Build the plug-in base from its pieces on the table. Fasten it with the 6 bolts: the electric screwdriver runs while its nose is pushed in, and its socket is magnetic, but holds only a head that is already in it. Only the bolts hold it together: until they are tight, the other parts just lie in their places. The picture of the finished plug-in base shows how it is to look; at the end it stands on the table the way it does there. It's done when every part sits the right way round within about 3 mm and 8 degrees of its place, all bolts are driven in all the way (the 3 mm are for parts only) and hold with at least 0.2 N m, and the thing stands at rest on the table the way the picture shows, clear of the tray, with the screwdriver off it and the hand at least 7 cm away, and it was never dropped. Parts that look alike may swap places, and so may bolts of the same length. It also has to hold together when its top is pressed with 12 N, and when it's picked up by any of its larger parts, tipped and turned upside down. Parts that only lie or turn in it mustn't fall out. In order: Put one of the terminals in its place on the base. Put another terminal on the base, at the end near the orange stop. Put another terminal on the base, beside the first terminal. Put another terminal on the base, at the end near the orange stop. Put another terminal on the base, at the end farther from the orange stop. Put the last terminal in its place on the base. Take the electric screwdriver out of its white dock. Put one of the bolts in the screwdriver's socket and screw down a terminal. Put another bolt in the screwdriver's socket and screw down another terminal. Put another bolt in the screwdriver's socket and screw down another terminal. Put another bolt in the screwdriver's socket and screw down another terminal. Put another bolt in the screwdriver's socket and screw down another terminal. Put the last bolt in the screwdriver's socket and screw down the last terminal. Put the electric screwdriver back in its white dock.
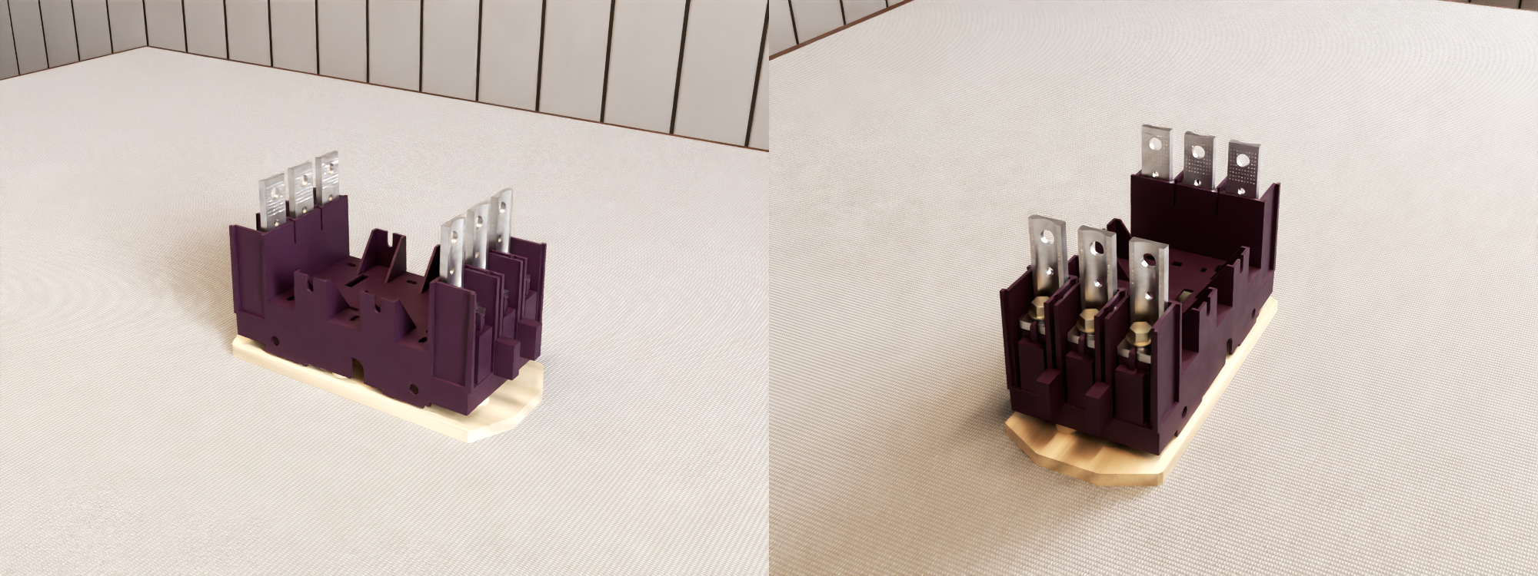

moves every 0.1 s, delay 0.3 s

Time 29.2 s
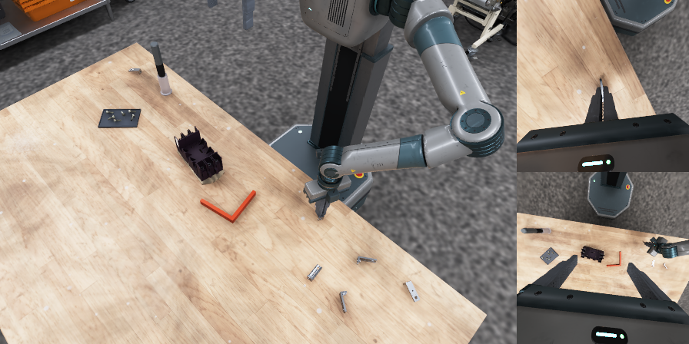C554 R487636467500600501569500428105e447607531 L555771405500600500593500536004e627659395

R493539498492487501484e485499526 L487462508505501501500
R492551496490483502500e480510527 L474458514510503501500
R490558495488481501500 L459461521515505502500
R489563495488479502500 L448466526519506502500
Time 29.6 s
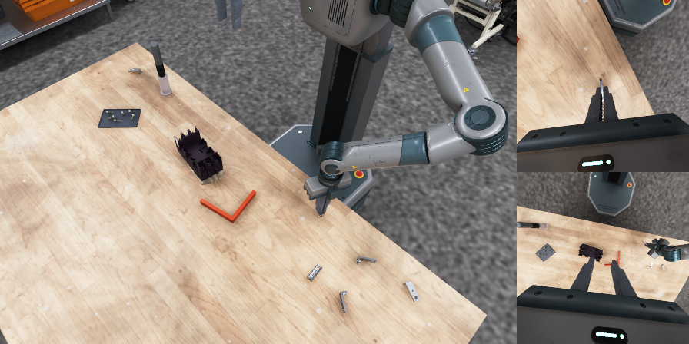C554 R487641466500600497574498432036e445606534 L554765405500600500593500536004e628657395

R488563494487478502500 L443472529521506503500
R489562494487478503500 L441474530522506503500
R490561495487478504500e478550522 L442474531523506504500e452507500
R490561496487479504500 L443473532523506504500
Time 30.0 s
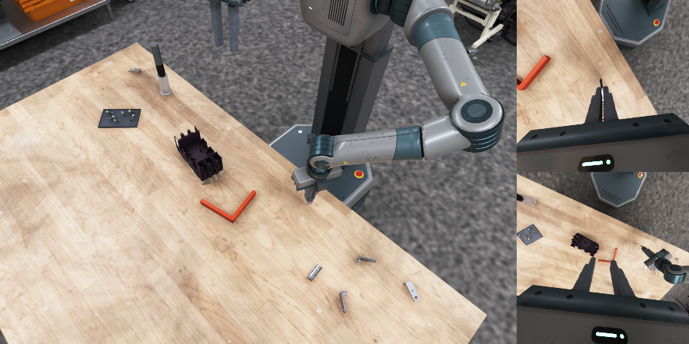C554 R483659464499599485586493449036e438611542 L542754411499599516595497531004e623653394

R490561496487479505500 L442472532523505505500
R489562495487479506500 L442473532522505505500
R490562494487480507500 L441473531522505505500
R490563494487480507500 L442474531522505506500
